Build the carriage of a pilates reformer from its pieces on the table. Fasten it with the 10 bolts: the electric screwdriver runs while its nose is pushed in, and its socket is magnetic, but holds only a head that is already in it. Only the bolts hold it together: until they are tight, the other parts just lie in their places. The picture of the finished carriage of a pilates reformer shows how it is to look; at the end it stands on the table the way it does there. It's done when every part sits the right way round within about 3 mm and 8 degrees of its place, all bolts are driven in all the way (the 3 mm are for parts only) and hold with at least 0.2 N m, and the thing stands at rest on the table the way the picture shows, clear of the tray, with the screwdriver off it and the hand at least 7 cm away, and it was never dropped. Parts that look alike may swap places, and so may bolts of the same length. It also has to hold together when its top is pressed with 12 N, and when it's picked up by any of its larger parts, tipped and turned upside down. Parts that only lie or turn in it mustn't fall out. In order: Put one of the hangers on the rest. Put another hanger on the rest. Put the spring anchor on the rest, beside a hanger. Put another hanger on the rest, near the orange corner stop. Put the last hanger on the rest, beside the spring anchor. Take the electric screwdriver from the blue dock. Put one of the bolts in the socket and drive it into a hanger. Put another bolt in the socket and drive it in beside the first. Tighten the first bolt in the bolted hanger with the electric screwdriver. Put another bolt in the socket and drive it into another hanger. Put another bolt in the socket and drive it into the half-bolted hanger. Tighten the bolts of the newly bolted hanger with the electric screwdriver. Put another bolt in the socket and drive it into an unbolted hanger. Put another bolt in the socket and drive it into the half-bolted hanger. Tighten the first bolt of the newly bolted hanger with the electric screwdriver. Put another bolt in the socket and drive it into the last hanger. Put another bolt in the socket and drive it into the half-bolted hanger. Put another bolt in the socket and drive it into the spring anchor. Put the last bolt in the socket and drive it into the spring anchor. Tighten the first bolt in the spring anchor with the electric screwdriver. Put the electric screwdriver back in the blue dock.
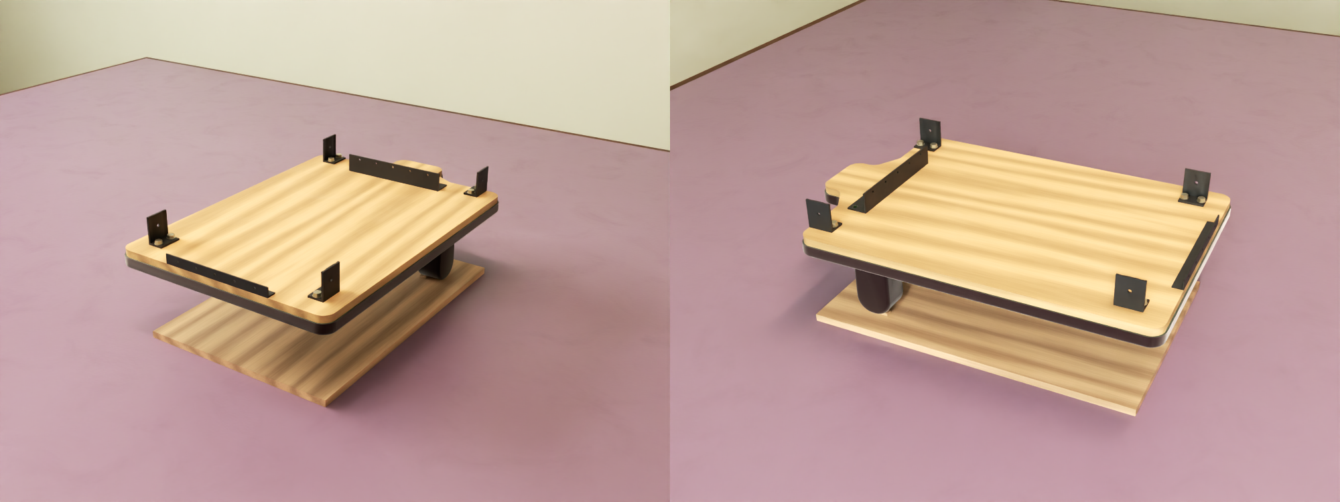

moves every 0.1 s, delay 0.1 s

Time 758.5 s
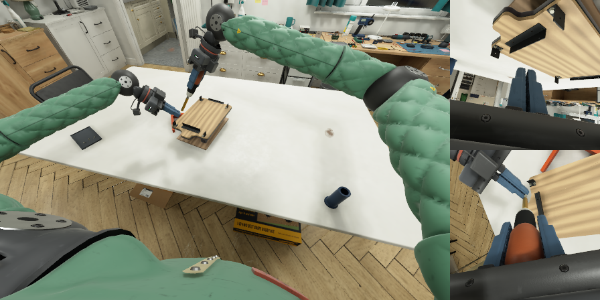C550 R469575395450586494541529586034e608551344 L450607394572569507491499600002e322581301

hold
R501498499
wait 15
R500499499
R497500501
R496502501
R498502499 L500498499
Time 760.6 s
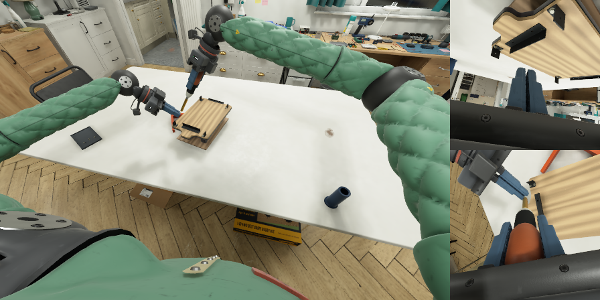C550 R468576396450586494541529586034e607552344 L450607394572569507491499600002e321581301

R499501498
R500500499
R499500499
R499499499
hold
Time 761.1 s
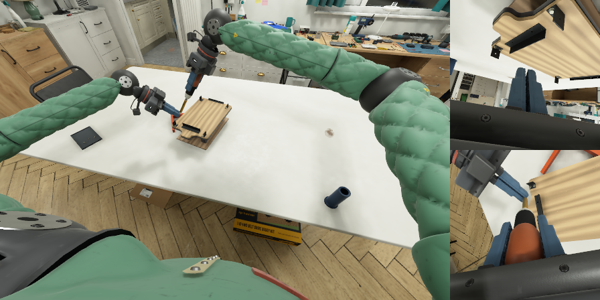C550 R467578396450586494541529586034e606553344 L450607394572569507491499600002e322581301

R500498498
R501499497
R502499498
R501499499
R500499500
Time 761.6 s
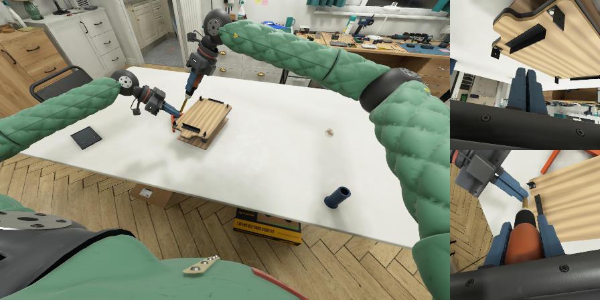C550 R467578396450586495541529586034e607553344 L450607394572570507491499600002e322581301

hold
hold
R499501498
R497505497
R496506497
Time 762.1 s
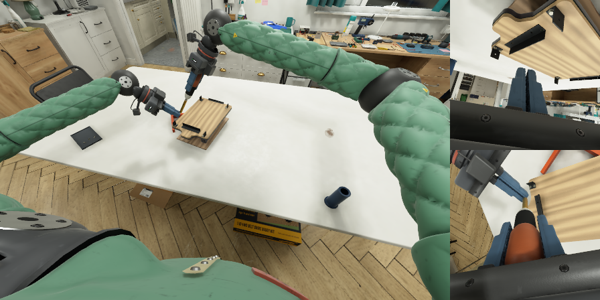C550 R467578396450586494541530586034e606553344 L450607394571570507491499600002e322581301

hold
hold
hold
R500499498
R502497499
